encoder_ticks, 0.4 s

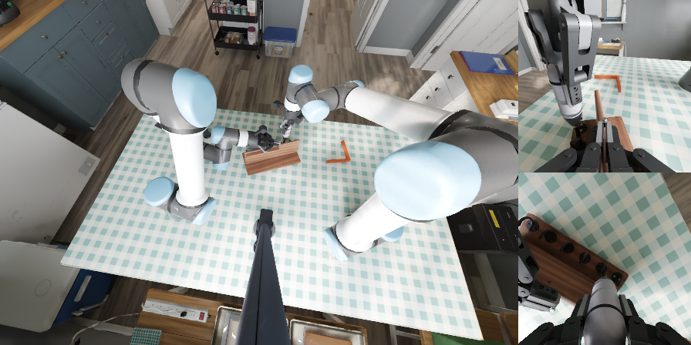R joints 29 10 105 116 90 -28, 463 -47 173, 1 1 -100, 83 -56 0, 35. L joints 13 27 145 221 35 145, 392 4 143, 24 -90 -37, -97 -26 0, 2. Camera -100 9 842, 42 6 -91, 15 -99 0
2374,2166,3243,3365,3070,1734,35,2196,2350,3699,4565,2448,3698,2

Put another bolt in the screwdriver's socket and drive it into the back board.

2374,2167,3248,3373,3070,1735,26,2195,2358,3700,4573,2447,3697,0
